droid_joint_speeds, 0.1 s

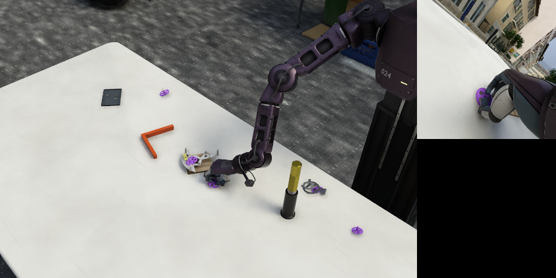R joints 57 23 -119 52 17 -61 134, 563 -280 5, 21 -24 -95, 66 -68 32, 2, tips 14 29 91, 15 51 92, 6 36 62, -9 34 55, -19 34 49. Torso joints 771. Base. Camera 1210 578 1164, -44 -60 -66, -81 59 1

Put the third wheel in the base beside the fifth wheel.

[0.00, 0.00, 0.00, 0.00, 0.00, 0.00, 0.00, 0.94, 0.000, 0.000, 0.000, 0.000, 0.000, 0.000, 0.000, 0.000, 0.000, 0.000, 0.000, 0.000, 0.000, 0.000, 0.000, 0.000, 0.000, 0.000, 0.00]
